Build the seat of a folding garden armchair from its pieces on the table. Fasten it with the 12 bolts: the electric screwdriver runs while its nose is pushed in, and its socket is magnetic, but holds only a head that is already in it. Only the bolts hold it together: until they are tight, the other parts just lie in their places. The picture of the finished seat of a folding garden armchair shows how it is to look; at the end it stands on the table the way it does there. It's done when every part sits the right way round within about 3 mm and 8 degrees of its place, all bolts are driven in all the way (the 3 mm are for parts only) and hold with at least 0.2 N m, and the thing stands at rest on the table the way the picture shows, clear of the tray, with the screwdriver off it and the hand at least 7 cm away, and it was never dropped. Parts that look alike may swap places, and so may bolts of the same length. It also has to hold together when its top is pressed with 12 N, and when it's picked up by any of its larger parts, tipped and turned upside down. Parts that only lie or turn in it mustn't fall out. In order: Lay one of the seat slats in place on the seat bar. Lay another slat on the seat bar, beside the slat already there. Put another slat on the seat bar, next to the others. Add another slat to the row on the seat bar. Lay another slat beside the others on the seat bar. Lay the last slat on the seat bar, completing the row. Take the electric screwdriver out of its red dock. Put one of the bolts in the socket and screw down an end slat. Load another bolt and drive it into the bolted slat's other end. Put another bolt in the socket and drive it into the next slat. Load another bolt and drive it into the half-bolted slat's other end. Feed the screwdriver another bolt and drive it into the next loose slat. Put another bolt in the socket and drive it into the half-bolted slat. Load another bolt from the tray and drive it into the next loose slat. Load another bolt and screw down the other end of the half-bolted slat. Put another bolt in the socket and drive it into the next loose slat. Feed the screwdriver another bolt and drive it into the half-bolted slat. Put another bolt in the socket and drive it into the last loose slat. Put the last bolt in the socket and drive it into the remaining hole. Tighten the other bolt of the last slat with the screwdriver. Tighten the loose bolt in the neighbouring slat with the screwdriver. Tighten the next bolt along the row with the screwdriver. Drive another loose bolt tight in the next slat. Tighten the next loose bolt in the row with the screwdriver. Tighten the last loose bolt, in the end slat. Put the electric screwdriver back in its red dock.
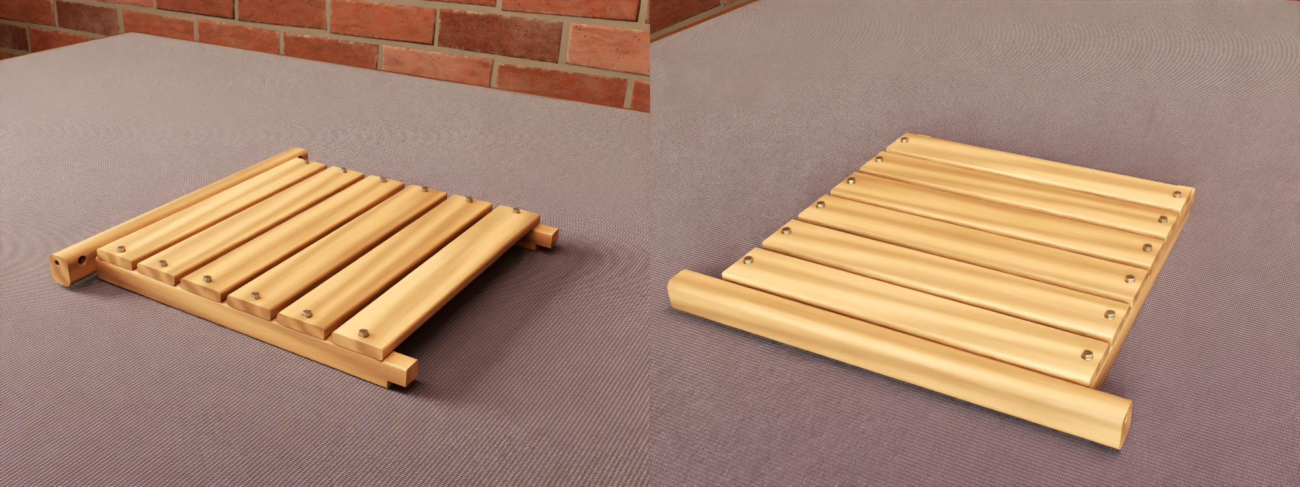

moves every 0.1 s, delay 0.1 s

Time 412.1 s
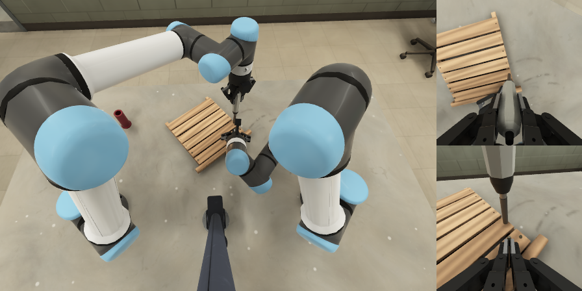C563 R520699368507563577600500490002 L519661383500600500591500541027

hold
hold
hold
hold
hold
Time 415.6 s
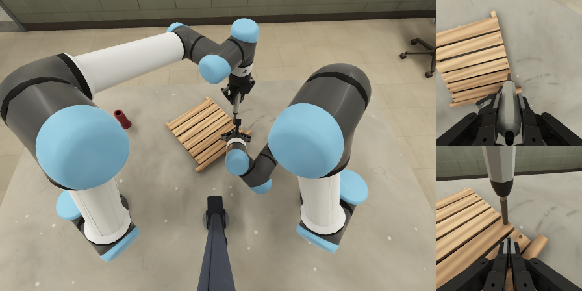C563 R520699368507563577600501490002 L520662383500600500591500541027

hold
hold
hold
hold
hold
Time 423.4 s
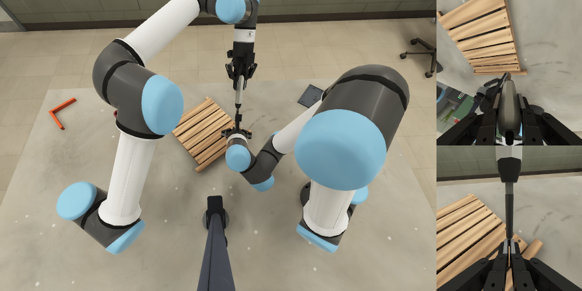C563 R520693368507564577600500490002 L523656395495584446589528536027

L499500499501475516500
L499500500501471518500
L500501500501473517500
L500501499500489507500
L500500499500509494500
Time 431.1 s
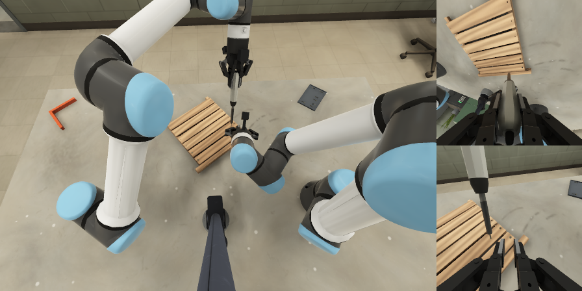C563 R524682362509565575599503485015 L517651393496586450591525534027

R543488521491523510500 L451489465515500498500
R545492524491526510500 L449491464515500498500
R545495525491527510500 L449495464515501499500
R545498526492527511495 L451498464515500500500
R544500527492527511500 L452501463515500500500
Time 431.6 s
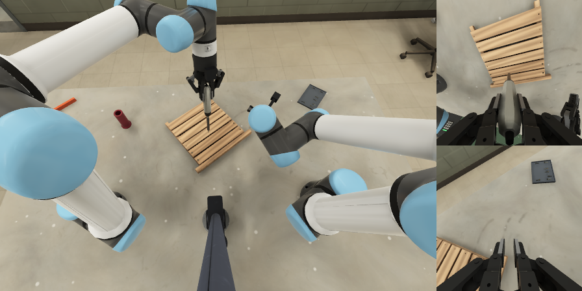C563 R550676374525580554579516441015 L488647373500597476592509538027

R544501527493528511500 L453505464514499500500
R543502526494528510500 L458508467512499501500
R543503526495527510500 L468509473508499501500
R543504528495527511500 L480509482505500501500
R543505529495528511500 L489507491502500501500
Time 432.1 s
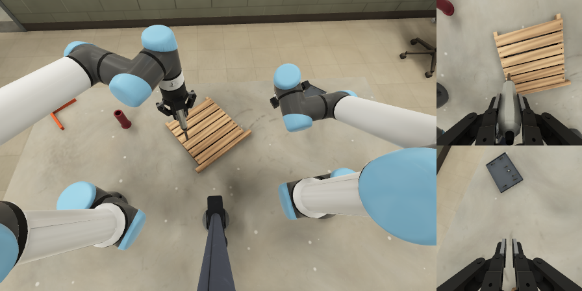C563 R572677386528590533541519411010 L467651358501600497591500541027

R542506529496528510500 L496503497
R541507528497527510500 L499501499
R542509527497527510500 L501501500
R542511527497527510500 L501501500
R542513527497528510500 L500501500
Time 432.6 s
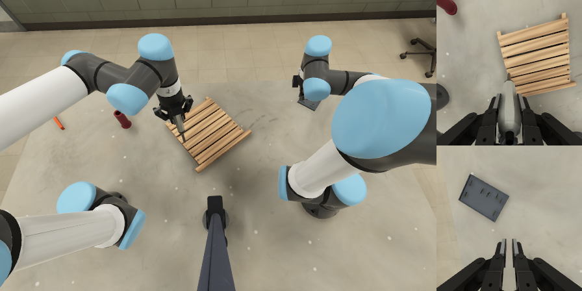C563 R597681403518598511482514403010 L465654355500600499591500541027

R541514527497527509500 L500501500
R540516528498527509500 L500501500
R536519525499524508500 L500501500
R532523521499519507500 L500501500
R524523516499512505500
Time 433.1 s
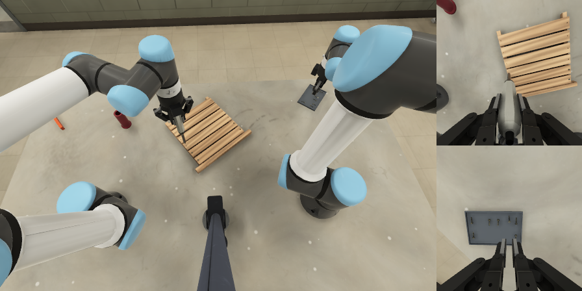C563 R617689416505600501440504420010 L464655355500600499591500541027

R515521510500506502500 L500501500
R507516505501502500500
R502511501
R499506500
R499502500
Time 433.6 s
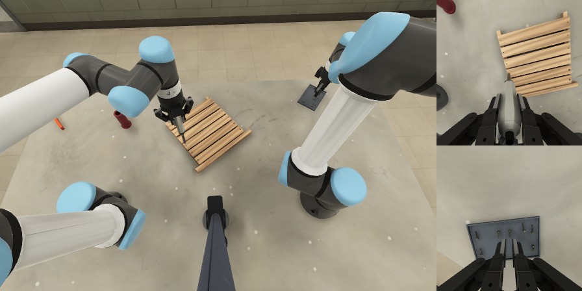C563 R625699420500600500430500428010 L464655355500600499591500541027

L500500500
hold
hold
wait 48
R500501500 L500499500501500500500
R500503500 L500500499
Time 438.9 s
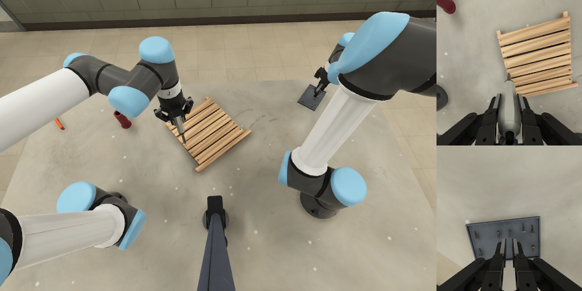C563 R625700420500600500430500428010 L464656355500600499591500541027

R499505500 L501501498
R499507501
R499507501 L501500499
R499507500500499500500 L501500499
R499506500 L501501498
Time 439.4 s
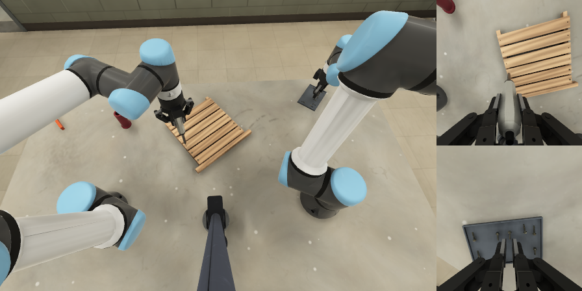C563 R624702421500600500430500428010 L465656355500600500591500541027

R499505500 L501501498
R500504500 L501501499
R500503500 L500501500
R500503499 L500501500
hold
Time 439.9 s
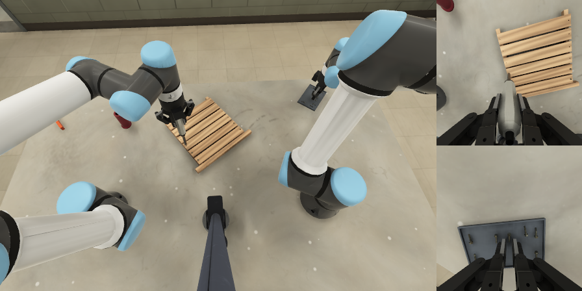C563 R624705421500600500431500428010 L465657354500600500591500541027

R500502500 L500501500
R500502500
R500502500 L500501500
R500501500500500500503
R500501500 L500501500
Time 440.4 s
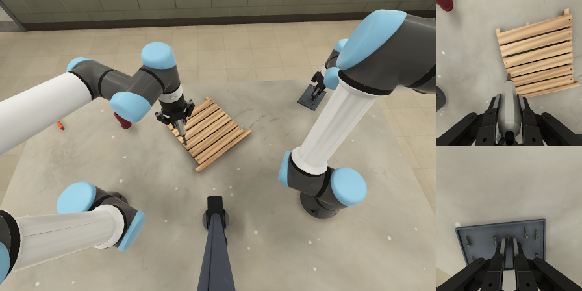C563 R624706420500600500431500428010 L465658354500600500591500541027

R500500500500500500494 L500501500
hold
hold
hold
hold
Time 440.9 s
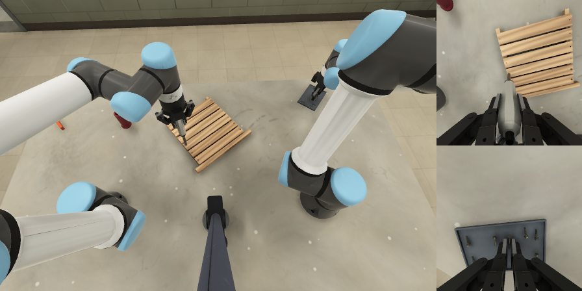C563 R624706420500600500431500428005 L465658354500600500591500541027

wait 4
R501501500
R501501499
R502500499
R502500499
R501500499 L500500500
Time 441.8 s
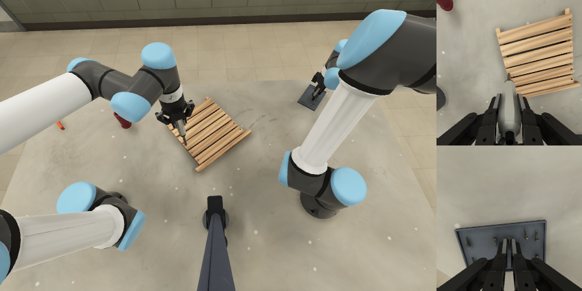C563 R624706420500600500431500428005 L465658354500600500591500541027

R500501499
hold
hold
R500502500
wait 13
R500501500
hold
hold
hold
hold
R500501500500500500495
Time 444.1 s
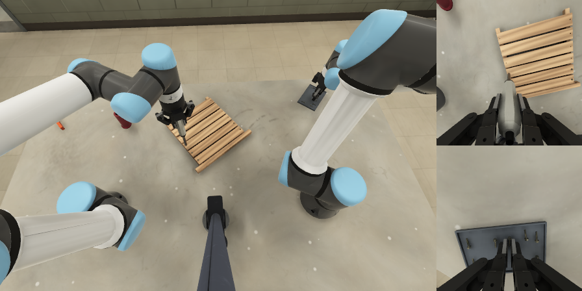C563 R625706420500600500431500428005 L465659354500600500591500541027

hold
hold
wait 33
R500500500
R500499500 L500500500
R500495500 L500501500
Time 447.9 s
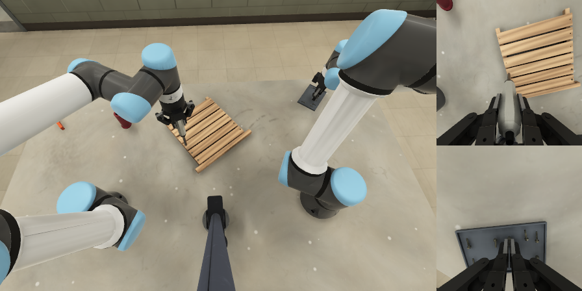C563 R625706420500600500431500428002 L465659354500600500591500541027

R500487500 L500501500
R499479499 L500501500
R494472497500501500500 L500501500
R487468493500503501500 L500501500
R477470487500508504500 L500501500
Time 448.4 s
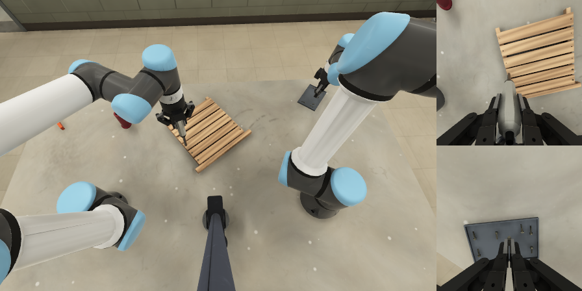C563 R624698419500600501431501428002 L465660354500600500591500541027

R468476481499514507500 L500501500
R461482478498518509500
R457486477497521511500 L500500500
R455491476496523512500 L499500500
R454494475495523512500
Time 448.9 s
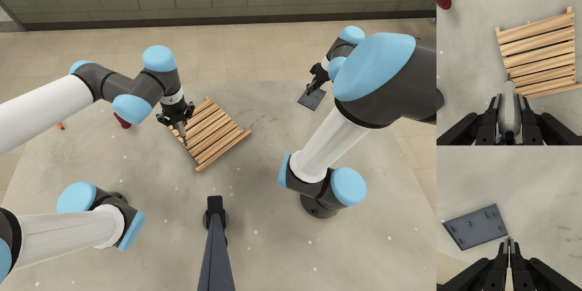C563 R606686410488599501414490449002 L465660354500600500591500541027

R454495475493522511500 L499500500
R455496475491522511500 L499500499
R454497475490522511500
R454498475489521511500 L501500498
R453499474488521510500 L502500500
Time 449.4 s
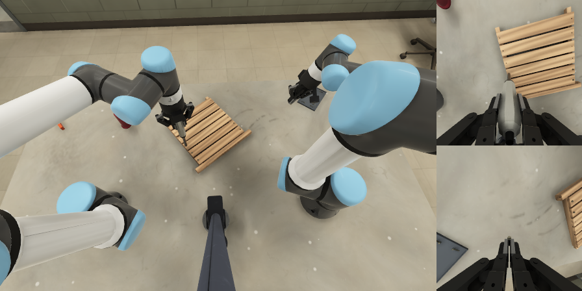C563 R581683397469595498405469491002 L465660354501600500591499541027

R454500474487520509500 L502500501
R454502474485519509500 L500500502
R454502475484519508500 L499500502
R454502475483519507500 L497500501
R455503474482518507500 L497500499
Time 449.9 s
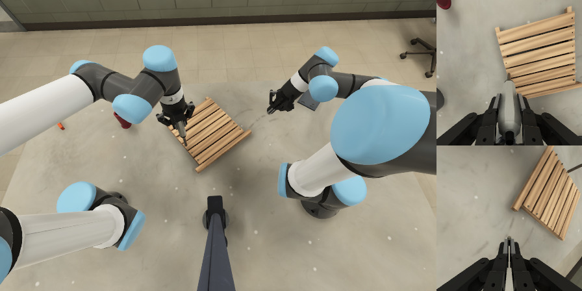C563 R555683383452587490416458534002 L465660354500600499591500541027

R456504474482517507500 L499501497
R456505475481517506500 L501501497
R456507475480517504500 L503501499
R455508475480516503500 L504501501
R456510476480515503500 L502500503
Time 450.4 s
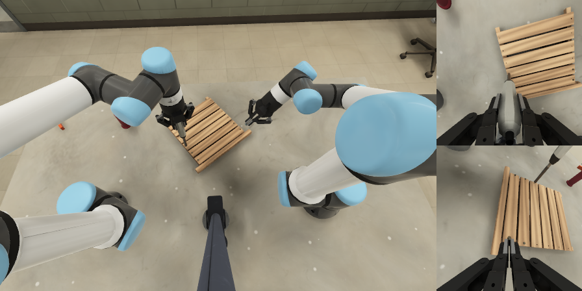C563 R533685371440578481435467568002 L465660353501600501591499541027

R457512477480514503500 L499501503
R459515478481512502500 L496501502
R464517481485509501500 L496501499
R474518486491506501500 L498501496
R484517491496503502500 L500501496
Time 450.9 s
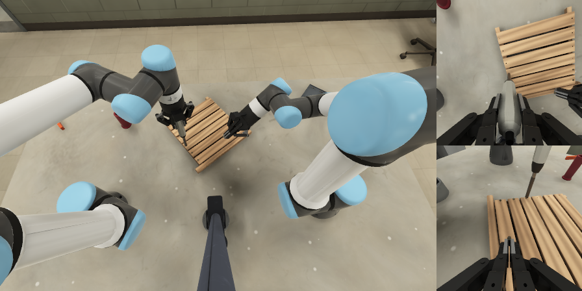C563 R510692359432567470455495589002 L465660354501600499591499541027

R493514495 L502501499
R498510498 L502501501
R500507500 L501501502499500500500
R500505500 L500502501
R500504500 L500503501
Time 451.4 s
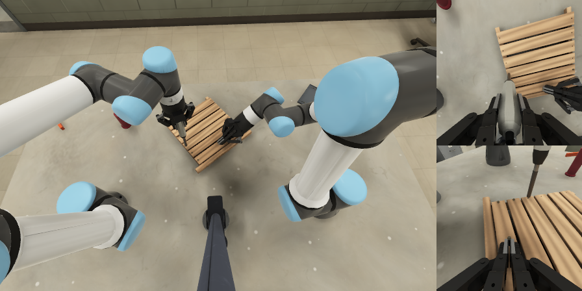C563 R504699356430564469458499591002 L465660354500600500591500541027

R500503500 L500503500
R500504500 L500503500
hold
hold
L500503500
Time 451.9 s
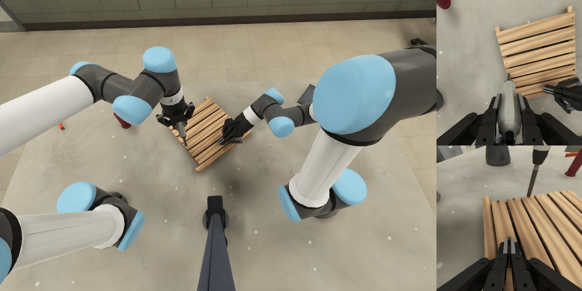C563 R504699356430564468458499591002 L465661354501600500591500541027

hold
hold
hold
L500503500
hold
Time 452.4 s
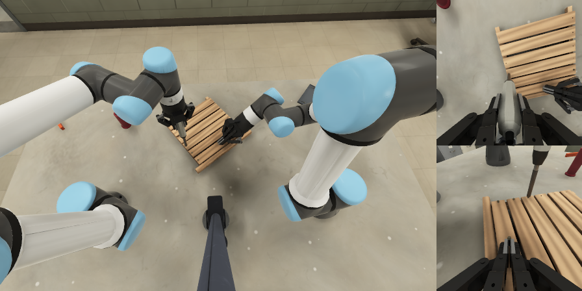C563 R504699356430563468458499591002 L465661354501600500591500541027

hold
hold
hold
hold
hold
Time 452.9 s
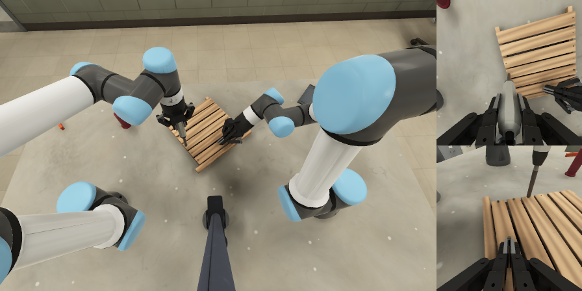C563 R504699356430563468458499591002 L465661354501600500591500541027

hold
hold
hold
hold
hold
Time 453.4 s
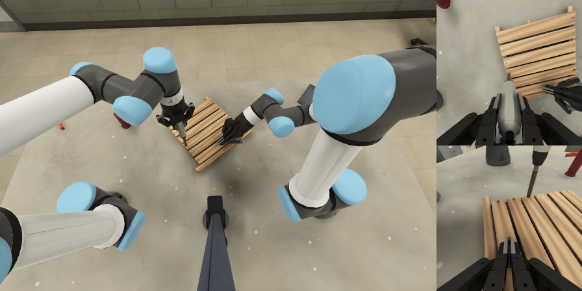C563 R504699356430563468458499591002 L465661354501600500591500541027

hold
hold
hold
hold
hold
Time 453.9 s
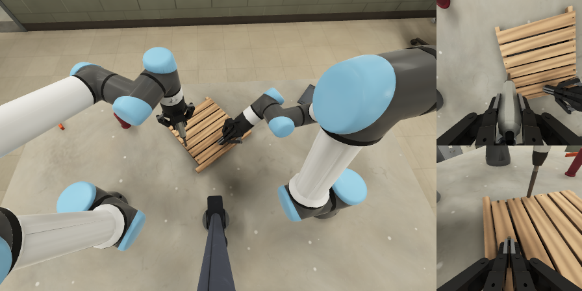C563 R504699356430563468458499591002 L465661354501600500591499541027

hold
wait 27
L500501500
L500499500
L500496500
L500492500
